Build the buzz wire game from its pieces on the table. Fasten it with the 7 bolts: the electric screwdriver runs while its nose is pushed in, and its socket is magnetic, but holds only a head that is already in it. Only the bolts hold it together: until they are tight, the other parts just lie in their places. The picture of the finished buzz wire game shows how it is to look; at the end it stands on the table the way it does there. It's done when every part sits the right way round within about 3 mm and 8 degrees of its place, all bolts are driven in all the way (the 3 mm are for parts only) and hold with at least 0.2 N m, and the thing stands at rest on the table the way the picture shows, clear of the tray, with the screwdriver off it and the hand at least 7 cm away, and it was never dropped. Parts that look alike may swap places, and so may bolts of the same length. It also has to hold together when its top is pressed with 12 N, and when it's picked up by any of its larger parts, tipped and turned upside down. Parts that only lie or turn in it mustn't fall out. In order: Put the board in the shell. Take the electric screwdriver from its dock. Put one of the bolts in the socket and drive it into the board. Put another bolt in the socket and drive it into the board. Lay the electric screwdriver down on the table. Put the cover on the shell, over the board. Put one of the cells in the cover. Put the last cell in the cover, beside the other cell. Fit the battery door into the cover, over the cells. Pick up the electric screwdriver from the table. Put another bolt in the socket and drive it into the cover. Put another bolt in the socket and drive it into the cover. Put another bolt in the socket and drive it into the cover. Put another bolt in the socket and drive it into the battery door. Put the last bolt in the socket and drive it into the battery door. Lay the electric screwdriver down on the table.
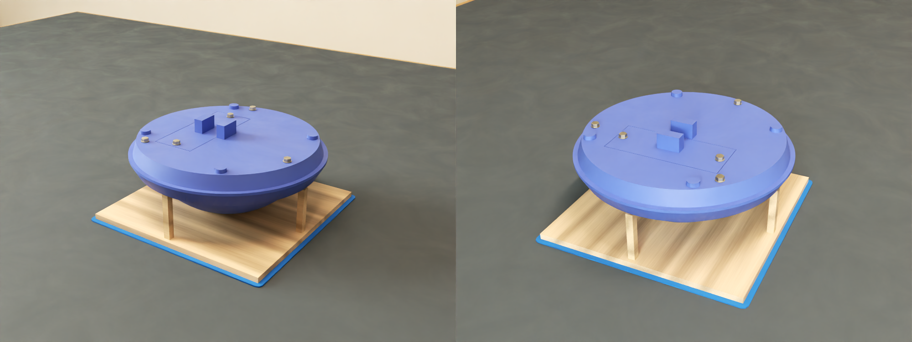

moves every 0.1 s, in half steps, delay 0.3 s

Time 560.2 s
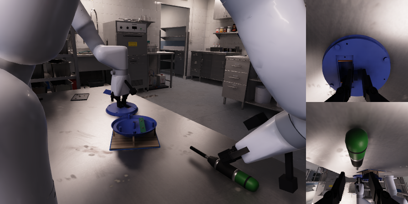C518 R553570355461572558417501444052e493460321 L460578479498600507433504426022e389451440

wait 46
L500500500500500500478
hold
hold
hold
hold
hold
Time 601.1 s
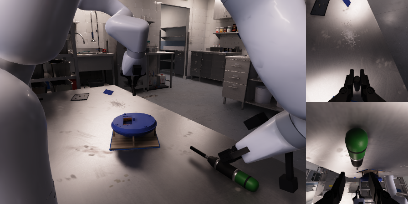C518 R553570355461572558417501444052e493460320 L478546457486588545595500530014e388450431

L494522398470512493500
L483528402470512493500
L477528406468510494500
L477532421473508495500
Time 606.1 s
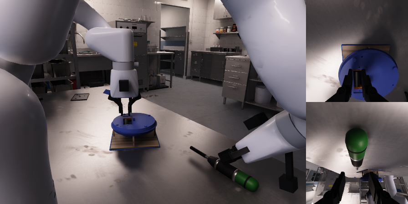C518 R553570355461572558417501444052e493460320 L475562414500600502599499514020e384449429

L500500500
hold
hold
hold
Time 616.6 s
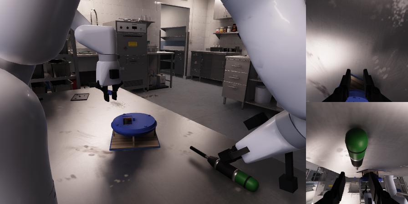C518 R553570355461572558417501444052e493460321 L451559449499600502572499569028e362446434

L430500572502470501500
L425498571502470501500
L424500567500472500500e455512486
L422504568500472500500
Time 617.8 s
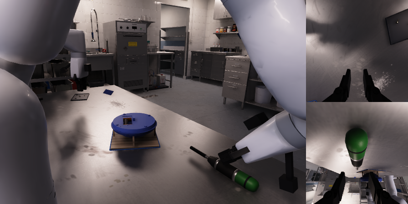C518 R553570354461572558417501444052e493460320 L402560495499600500512500599028e338450426

L424500569502472501500
L426500566502472501500
L423500564502470501500e525492529
L419504557502466501500
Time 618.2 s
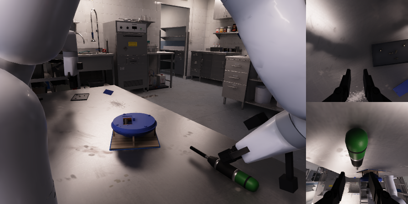C518 R553570354461572558417501444052e493460320 L385560510499600500491500600028e342449427

L415510546500464500500
L409516534500462500500
L404518524503460500500
L403524513502458501500
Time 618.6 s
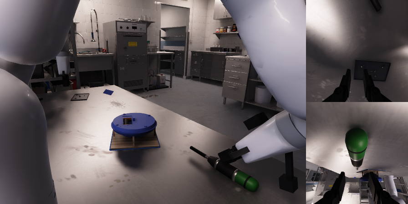C518 R553570354461572558417501444052e493460320 L368561523499600499467500594028e348447433

L403526507502456501500
L408526504500456500500
L414526504500460500500
L435532500502470501500
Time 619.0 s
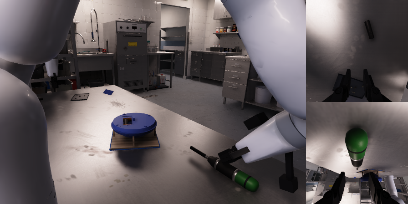C518 R553570354461572558417501444052e493460320 L345566527499600499437500577028e357446441

L454534498502480501500
L480530499502490501500
L493524499
L498514499
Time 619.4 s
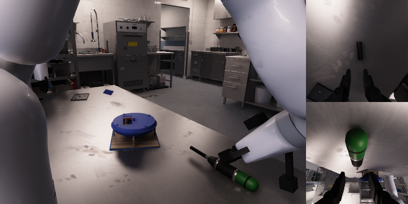C518 R553570354461572558417501444052e493460320 L331572528500600499421500561028e364448450

hold
hold
hold
hold
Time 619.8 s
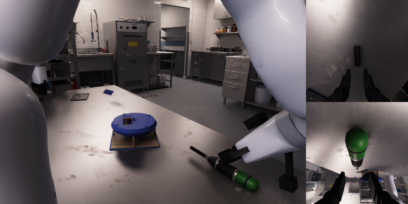C518 R553570355461572558417501444052e493460320 L329576528499600500419500558028e368450456

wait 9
L500502500
L499510502500496500500
L497518503500494500500
L500522503
L499522502500496500500
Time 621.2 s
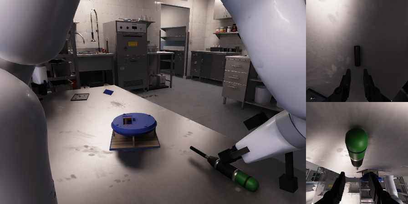C518 R553570354461572558417501444052e493460320 L329576528499600500419499558028e368450456

L500522500
L498520499
L498512499
hold
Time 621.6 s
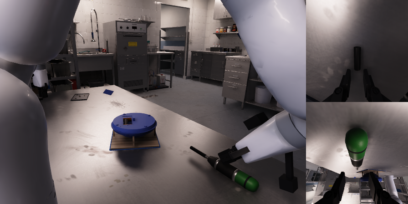C518 R553570355461572558417501444052e493460320 L329581528499600499417500555028e371452461

L500500500
hold
hold
hold
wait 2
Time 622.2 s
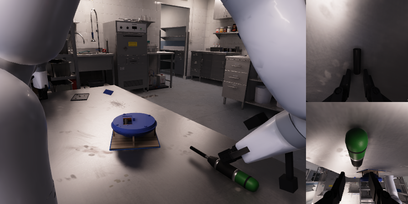C518 R553570354461572558417501444052e493460320 L329583528499600500417499555028e372453464

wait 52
L500500500500500500472
hold
hold
hold
hold
hold
hold
hold
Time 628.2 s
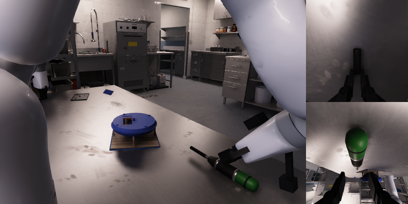C518 R553570355461572558417501444052e493460320 L329583528499600500417499555014e372453464

L500492500
L500478500
L508466499500504500500
L524464499501512498500
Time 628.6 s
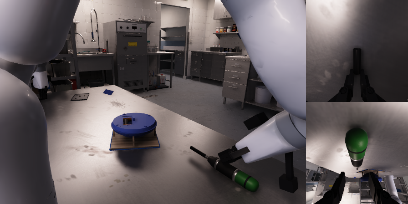C518 R553570354461572558417501444052e493460320 L329583528499600500417500555014e372453464

L547470500501522498500
L574478499503532497500
L593484497503540497500
L596488494504542495500
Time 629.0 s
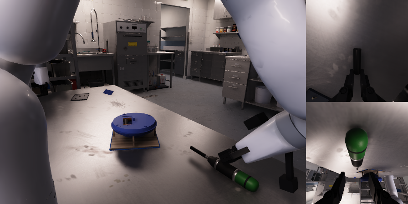C518 R553570354461572558417501444052e493460320 L332576528500600501420499560014e369450456

L600488490502544494500
L596488481502542494500
L597486474502540494500
L593490463502538494500
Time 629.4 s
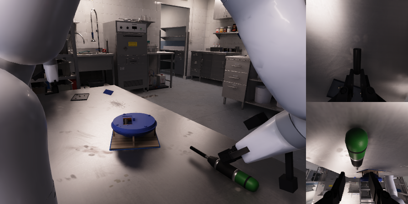C518 R553570355461572558417501444052e493460320 L352573527503600503442499581014e362447446

L591488453502536494500
L581488443499532494500
L575488435499528494500
L570492428499526494500e452512460
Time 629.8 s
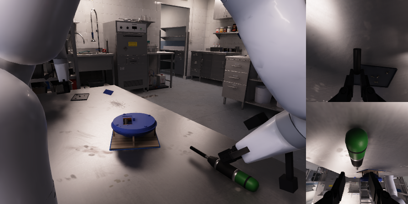C518 R553570354461572558417501444052e493460320 L373570520507600503469499595014e354446438

L567492429501528496500
L570492428500528497500
L573490428498526496500
L574490427498526496500e465514492
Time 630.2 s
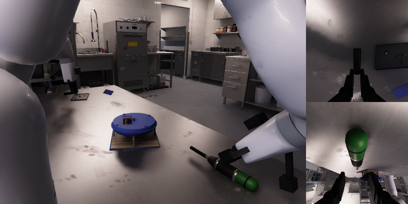C518 R553570354461572558417501444052e493460320 L389568506511599502490499599014e344448429

L569490427498526496500
L568492424498526496500
L571490424497526495500
L570492426497528495500
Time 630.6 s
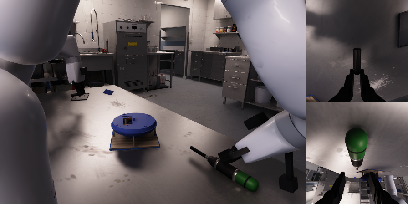C518 R553570355461572558417501444052e493460320 L405566490513599499510499599014e337451424

L570490428498528496500
L571492427498526496500e508494538
L571490427497526495500
L569492430497526495500
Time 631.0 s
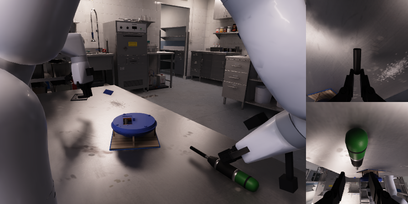C518 R553570354461572558417501444052e493460320 L420564474516599495530500595014e333452426

L572492430497528495500
L570494431497526495500
L570492431498526496500
L571490427497528497500
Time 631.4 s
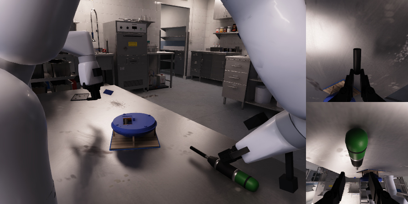C518 R553570354461572558417501444052e493460320 L435562458517598491549499587014e337450434

L571488424495530496500
L570490423495532496500
L566490424497532495500
L565488422495536496500
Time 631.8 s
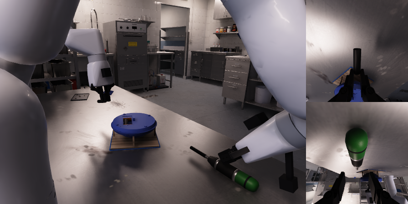C518 R553570354461572558417501444052e493460320 L450560442516598486566500575014e350447438

L564488418495540496500
L559488417493542496500
L554488417493542496500
L547486425494542498500
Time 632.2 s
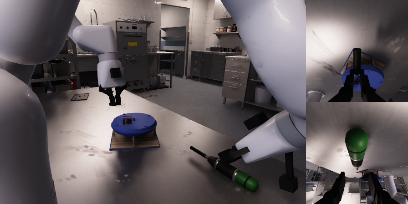C518 R553570354461572558417501444052e493460320 L465558425514597479583500555014e364446436

L541490435494536498500
L536500444496530499500
L524512462497520497500
L511520483498510499500
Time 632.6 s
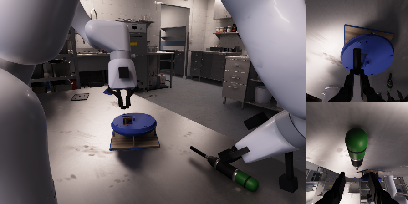C518 R553570354461572558417501444052e493460320 L476555407508595471597500526014e377447431

L504518498
hold
hold
hold
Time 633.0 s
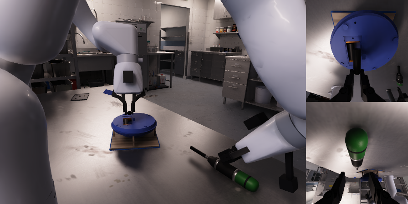C518 R553570355461572558417501444052e493460320 L480558401504595469599500513014e385449427

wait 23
L500502500
L500510500500498500500
L501520498500494500500
L501524498
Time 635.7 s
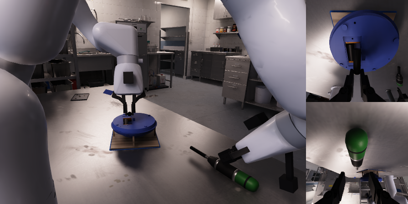C518 R553570354461572558417501444052e493460320 L480558401505595469599500514014e385449427

L498520499e507504488
L500516500
L501514498
L500510500
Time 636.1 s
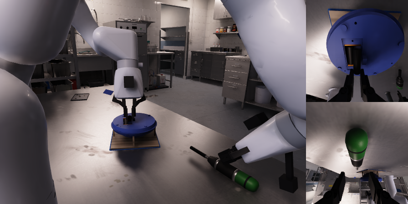C518 R553570355461572558417501444052e493460320 L480562400505595469599500516014e387450426

L500504500
hold
hold
hold
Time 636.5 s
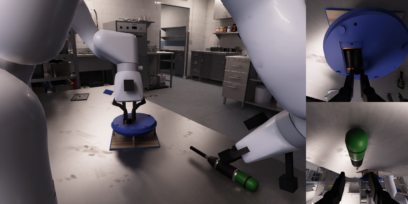C518 R553570355461572558417501444052e493460320 L480565400505595469599500516014e389451424

hold
hold
L500500500500500500515
L500500500500500500506
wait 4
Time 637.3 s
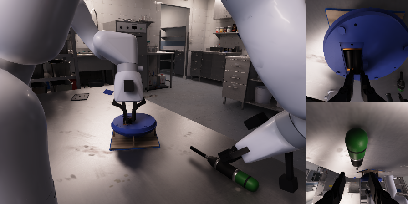C518 R553570354461572558417501444052e493460320 L480565400505595469599500516019e389451424

hold
L500492500
L500478500
L501468498
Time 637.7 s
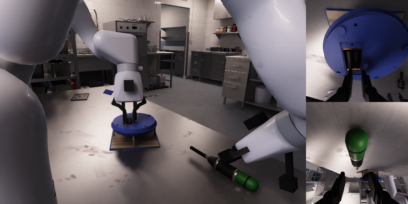C518 R553570355461572558417501444052e493460320 L480565400505595469599500516020e389451424

L501472498
L498482499
hold
hold
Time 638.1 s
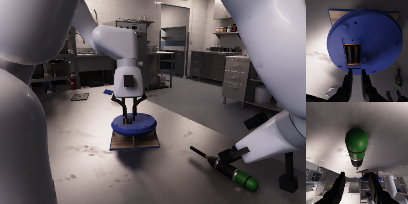C518 R553570354461572558417501444052e493460320 L480560400506595469599500516020e386450425

L500500500
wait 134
L500500500500500500529
L504498508500502500500
L508494522501508498500
L518486547501516498500
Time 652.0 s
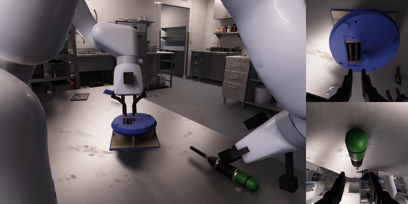C518 R553570355461572558417501444052e493460320 L480559400505595469599500516020e385449426

L527478567504524498500
L532474584505530497500
L532474589504534495500
L527476598503534497500
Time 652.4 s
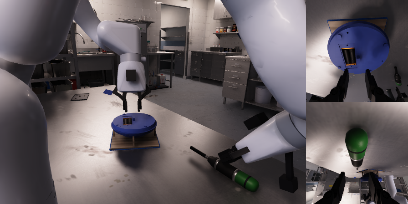C518 R553570354461572558417501444052e493460320 L484556410503595470600498505046e387450427

L523476597504534498500
L516478602504534495500
L507480604504534495500
L500482607504534495500
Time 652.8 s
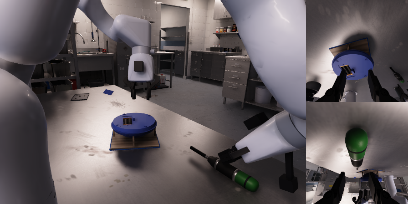C518 R553570354461572558417501444052e493460320 L489551427499596472598496482049e392451429

L498482600502536494500
L491486602502534494500
L487486603502534494500
L479490600502532494500
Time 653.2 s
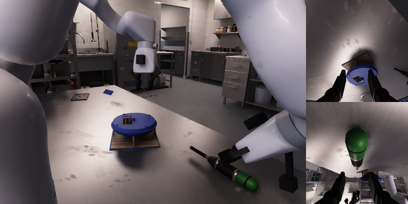C518 R553570354461572558417501444052e493460320 L490546452495597476589493454049e397454434

L474494603502532494500
L469498602501532496500
L467498595501530496500e513510522
L463498597499528494500
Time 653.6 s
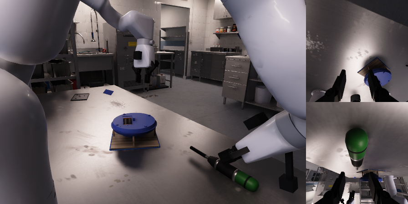C518 R553570354461572558417501444052e493460320 L486544475494598479574490433049e399455439

L460498594499528494500
L459500596499530494500
L459504596499530494500
L456504599499528494500
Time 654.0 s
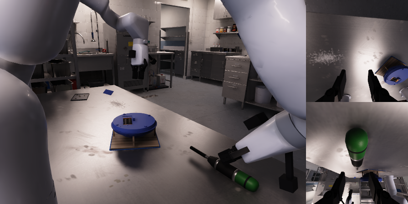C518 R553570355461572558417501444052e493460320 L479544494493598479559487420049e401457443

L458498598498528496500
L461498597498530496500
L460500594498530496500
L459502596498530496500
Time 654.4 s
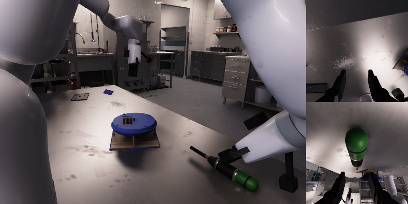C518 R553570354461572558417501444052e493460320 L470544515493598480539484409049e402460451

L461500597499528494500
L456504593497530495500
L450506591497532495500
L444516583497534495500
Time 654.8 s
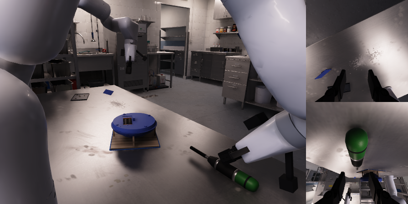C518 R553570355461572558417501444052e493460320 L460544539491598481514482403049e405468465

L440524578497536495500
L428534570495538496500e490538546
L426536558494538495500
L422540547494538495500
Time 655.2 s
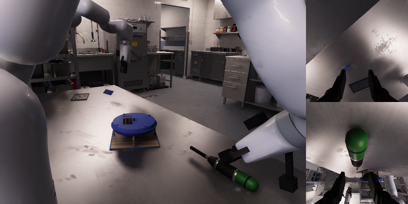C518 R553570355461572558417501444052e493460320 L450546556490598480490479403049e404475475

L418548539494538498500
L421554533494540498500
L419552531494538498500
L426550527496530499500
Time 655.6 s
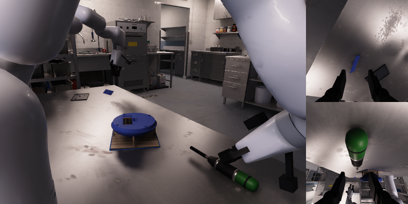C518 R553570355461572558417501444052e493460320 L433554568487597479462475411049e400481484

L447550513496522499500
L471542504498514499500
L482530500
L497516497
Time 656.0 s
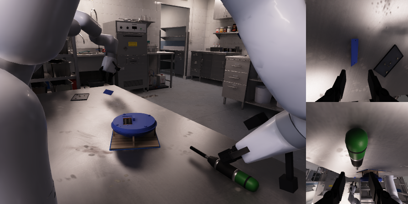C518 R553570354461572558417501444052e493460320 L417566573483596478441472425049e396483488

L500506497
hold
hold
hold
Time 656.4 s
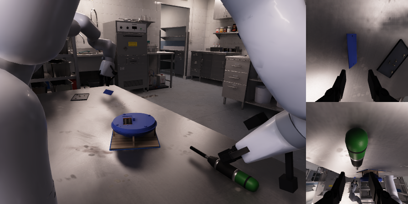C518 R553570355461572558417501444052e493460320 L414572573482596478438472427049e395484489

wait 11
L500500500500500500504
L498508499
L498516496502498501500
L497522495502496501496
L497520495
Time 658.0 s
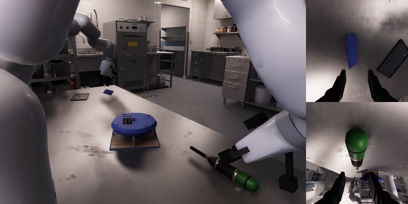C518 R553570355461572558417501444052e493460320 L414572573482596478438472427049e395483488

L495520496
L497518495
L498512496
hold
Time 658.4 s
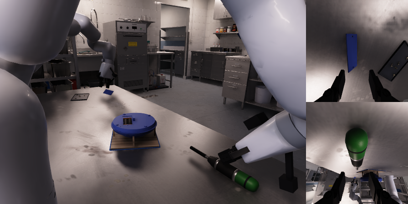C518 R553570355461572558417501444052e493460320 L413575572482596479439472426051e396483488

hold
L500500500
hold
hold
hold
